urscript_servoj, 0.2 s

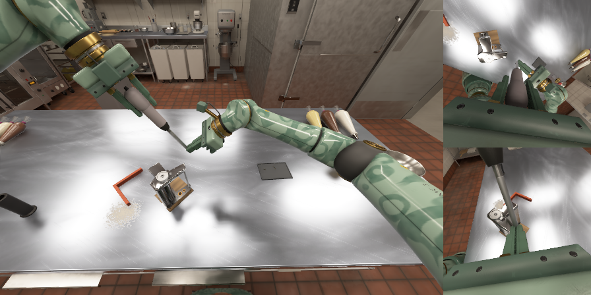R joints 80 16 -75 82 -97 62 -57, 517 105 238, -2 78 -63, 100 7 6, 1. L joints 104 50 -69 97 -107 113 45, 501 196 403, 8 -43 -90, 47 -78 41, 35. Torso joints 311. Base. Head 0 44. Camera 159 0 591, 72 0 -70, 0 -100 0
servoj([1.4038, 0.2792, -1.3143, 1.4395, -1.6982, 1.0800, -1.0001]) # right
rq_move(252) # right
servoj([1.8220, 0.8653, -1.2010, 1.6843, -1.8730, 1.9658, 0.7786]) # left
rq_move(174) # left
set_torso([0.311])
set_base([0.000, 0.000, 0.0000])
set_head([-0.0008, 0.7721])

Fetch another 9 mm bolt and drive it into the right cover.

servoj([1.3951, 0.2816, -1.3117, 1.4411, -1.6950, 1.0717, -1.0088]) # right
rq_move(254) # right
servoj([1.8170, 0.8645, -1.2002, 1.6865, -1.8724, 1.9605, 0.7824]) # left
rq_move(197) # left
set_base([0.000, 0.000, -0.0002])
